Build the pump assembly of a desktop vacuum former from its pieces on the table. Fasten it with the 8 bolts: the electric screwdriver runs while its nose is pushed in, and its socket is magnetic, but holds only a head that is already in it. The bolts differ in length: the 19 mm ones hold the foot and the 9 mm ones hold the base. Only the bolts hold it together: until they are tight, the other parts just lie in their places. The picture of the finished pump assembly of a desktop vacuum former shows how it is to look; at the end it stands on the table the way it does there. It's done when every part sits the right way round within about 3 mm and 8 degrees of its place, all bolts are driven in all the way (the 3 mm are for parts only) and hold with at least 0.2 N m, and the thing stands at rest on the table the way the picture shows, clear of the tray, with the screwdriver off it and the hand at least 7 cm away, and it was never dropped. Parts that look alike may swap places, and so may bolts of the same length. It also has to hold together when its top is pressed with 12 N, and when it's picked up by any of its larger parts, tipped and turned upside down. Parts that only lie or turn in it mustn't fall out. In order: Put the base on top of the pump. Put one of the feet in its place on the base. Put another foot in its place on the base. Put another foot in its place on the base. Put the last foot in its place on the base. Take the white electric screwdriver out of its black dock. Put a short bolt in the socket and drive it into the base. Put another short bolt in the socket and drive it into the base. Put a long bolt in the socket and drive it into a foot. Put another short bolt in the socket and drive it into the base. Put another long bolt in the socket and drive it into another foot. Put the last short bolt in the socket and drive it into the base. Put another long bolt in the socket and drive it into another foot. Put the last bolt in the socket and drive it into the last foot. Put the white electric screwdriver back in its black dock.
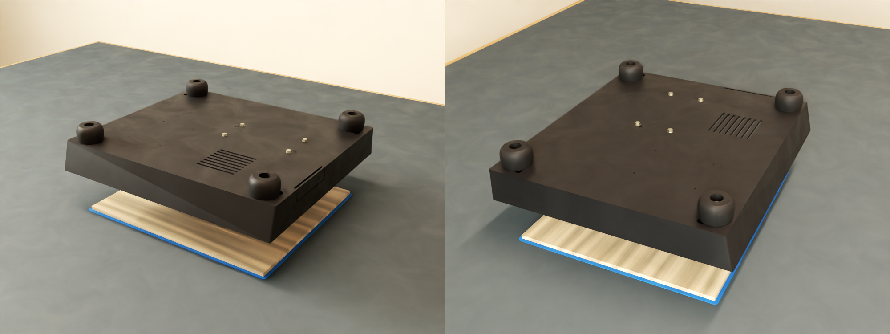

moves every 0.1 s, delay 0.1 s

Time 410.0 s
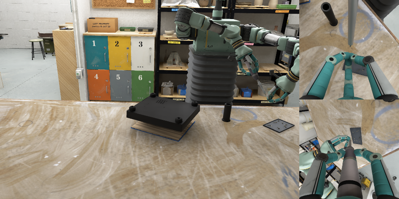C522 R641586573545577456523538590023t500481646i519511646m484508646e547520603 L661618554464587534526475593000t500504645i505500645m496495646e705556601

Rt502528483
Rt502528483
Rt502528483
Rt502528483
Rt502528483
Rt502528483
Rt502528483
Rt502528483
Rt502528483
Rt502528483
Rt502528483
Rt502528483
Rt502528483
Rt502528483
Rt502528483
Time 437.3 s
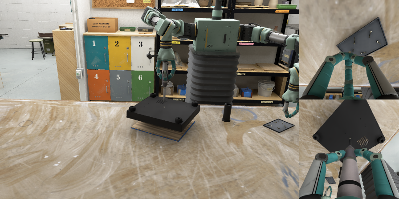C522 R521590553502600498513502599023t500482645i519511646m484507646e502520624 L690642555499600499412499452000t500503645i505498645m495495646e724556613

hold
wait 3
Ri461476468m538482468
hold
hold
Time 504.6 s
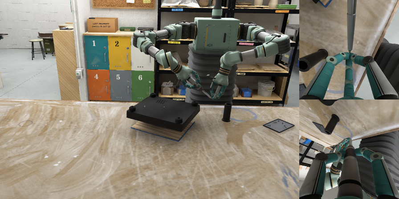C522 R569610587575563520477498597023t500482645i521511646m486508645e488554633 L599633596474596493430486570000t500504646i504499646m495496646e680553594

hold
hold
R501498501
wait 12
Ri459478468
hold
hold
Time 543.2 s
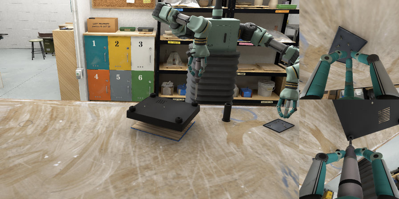C522 R565587561503600499479501598023t500482645i521511646m486508645e517515615 L688643557488596476599513501012t500514647i512493647m488493646e734579629

hold
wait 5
Rm536484471
hold
hold
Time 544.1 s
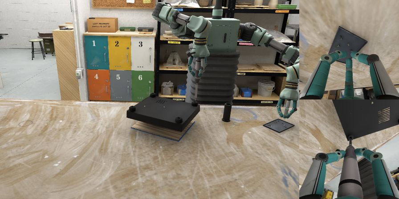C522 R565587561503600499479501598023t500482645i521511646m486508645e517515615 L688643557488596476599513501012t500514647i512493647m488493646e734579629

hold
hold
hold
hold
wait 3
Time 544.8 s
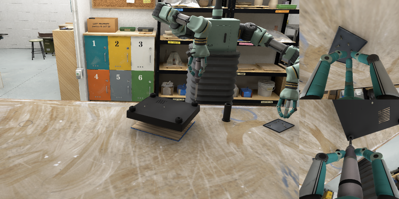C522 R565587561503600499479501598023t500482645i521511646m486508645e517515615 L688643557488596476599513501012t500514647i512493647m488493646e734579629

R498499502 L499500501
R497503502 L499503501
R497506502 L499510501
R498507501500500499500 L499517501
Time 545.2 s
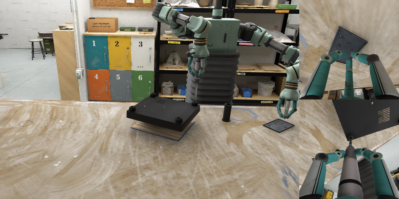C522 R565587561503600499479501598023t500482645i521511646m486508645e517515615 L688644557488596476599513501012t500514647i512493647m488493646e734579629

R499506501 L499521501499501500500
L499521501
L499518502
L500513501500500500500
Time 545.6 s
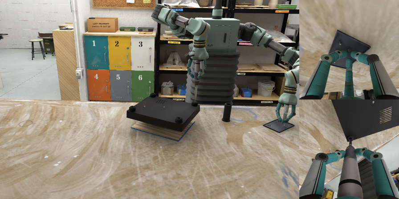C522 R564590561504600500479501598023t500482645i521511646m486508645e516517615 L687650556487596476599513501012t500514647i512493647m488493646e732582630

L500508501
hold
L499503502
hold
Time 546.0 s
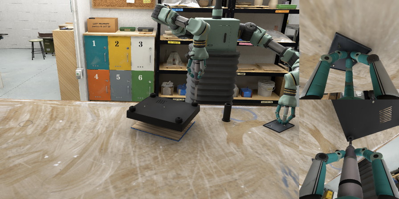C522 R564590561504600499479501598023t500482645i521511646m486508645e516517615 L687652556487596476599513501011t500513646i512493646m488493646e732584630

Lt500502501
hold
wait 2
Lt500503502i501500501
hold
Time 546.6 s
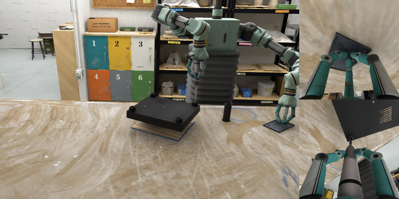C522 R564590561504600499479501598023t500482645i521511646m486508645e516517614 L687652556487596476599513501011t500513646i512493646m488493646e732584630

hold
Li502500501
Lt500504502
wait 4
Lt500505502
hold
Li503500501
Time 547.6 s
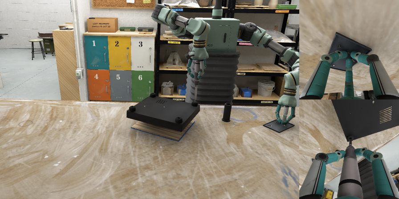C522 R564590561504600499479501598023t500482645i521511646m486508645e516517614 L687652556488596476599513501011t500513646i512493646m488493646e732584630

Lt500505502
Rm537485471 Li503499501
Lt500505502
hold
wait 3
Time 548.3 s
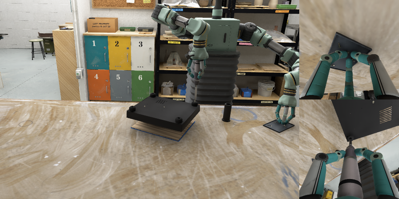C522 R564590561504600499479501598023t500482645i521511646m486508645e516517614 L687652556487596476599513501011t500514646i512494646m488493646e732584630

hold
Lt500506502
Lt500506502i503498501
Lt500506503
hold
Lt500505503
R499500501 Lt500497501i497502500m504502500
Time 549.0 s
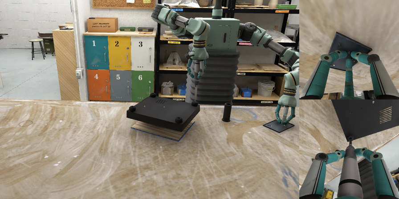C522 R564590561504600499479501598023t500482645i521511646m486508645e516517614 L687652556487596476599513501012t500514646i513493646m488493646e732584630

R498504500 Lt500496500i496502500
R498506499 Lt500495500i496503500m504502500
Lt500495500i496503500m504503500
Li497502501m504502500
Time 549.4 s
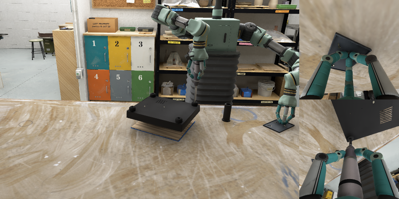C522 R564591561504600499479501598023t500482645i521511646m486508645e516518614 L688653556488596476599513501004t500509646i509494646m491495647e732584630

R500499502 Lt500497501i497502501m504503500
Li496503500m504503499
Lt500487493i484510489m518511488
Lt500474482i470518473m532519472
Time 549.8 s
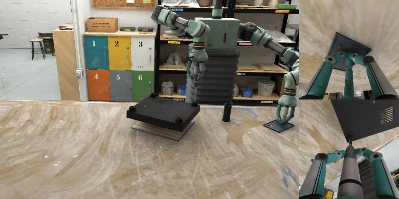C522 R564592561504600499479501598023t500482645i521511646m486508645e516518614 L687652556487596476599513501000t500507647i507496648m493496648e732584630

Lt500467474i462522459m539523458
L498500502i464522461m538523459
L499496501t500470477i465520463
L499490501
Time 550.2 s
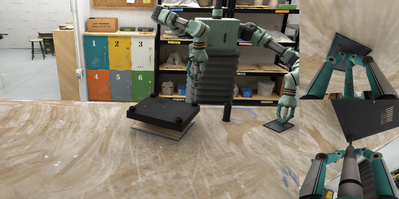C522 R564592561504600500479501598023t500482645i521511646m486508645e516518614 L687653556487596476599513501000t500503645i504498645m494496647e732584630

L499485501
L500479501
L500474502
L500474501
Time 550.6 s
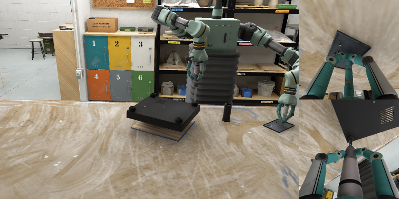C522 R564592561504600500479501598023t500482645i521511646m486508645e516518614 L687650556487596476599513501000t500503645i504498645m494496647e732582630

L500478501
L499486501
hold
L499495501
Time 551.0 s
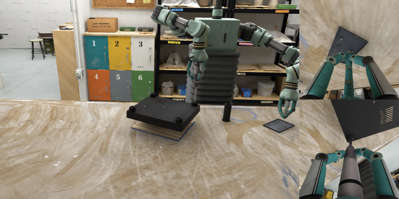C522 R564592561504600499479501598023t500482645i521511646m486508645e516518614 L687643556487596476599513501000t500503645i504498645m494496647e734579629

hold
hold
hold
hold
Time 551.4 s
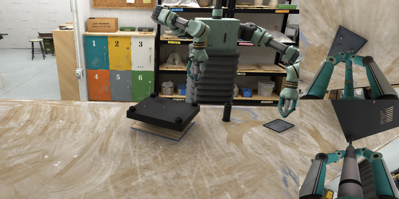C522 R564592561504600499479501598023t500482645i521511646m486508645e516518614 L687642556487596476599513501000t500503645i504498645m494496647e734579629

hold
hold
hold
hold
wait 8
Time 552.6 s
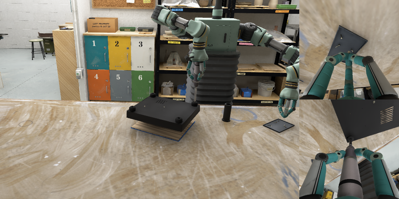C522 R564592561504600499479501598023t500482645i521511646m486508645e516518614 L687642556487596476599513501000t500503645i504498645m494496647e734579629

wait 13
Rm536485471
hold
hold
hold
hold
hold
hold
Ri458476464
R501499502
R502499502
R502501502
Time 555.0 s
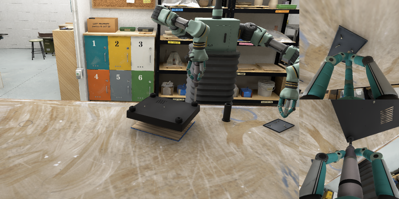C522 R564592561504600500479501598023t500482645i521511646m486508645e516518614 L687642556487596476599513501000t500503645i504498645m494496647e734579629

R501501502
hold
R499500501
R499500501
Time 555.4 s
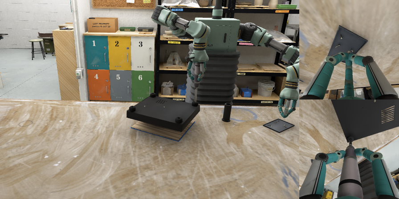C522 R565593561504600500479501598023t500482645i521511646m486508645e516518614 L687642556487596476599513501000t500503645i504498645m494496647e734579629

R499500501
R499501502
R499502502
R499503502
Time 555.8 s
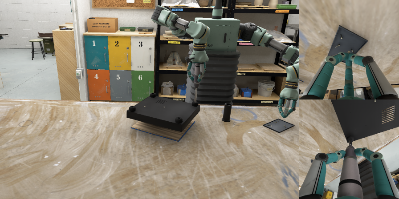C522 R565594561504600500479501598023t500482645i521511646m486508645e516519614 L687642556487596476599513501000t500503645i504498645m494496647e734579629

R499505502
R499506501
R499506501
R499506501
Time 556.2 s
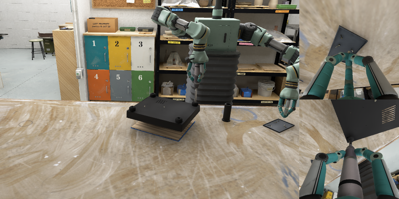C522 R565594561504600499479502598023t500482645i521511646m486508645e516519614 L687642557487596476599513501000t500503645i504498645m494496647e734579629

Rt501527483
hold
Rm536485472
Ri457477464
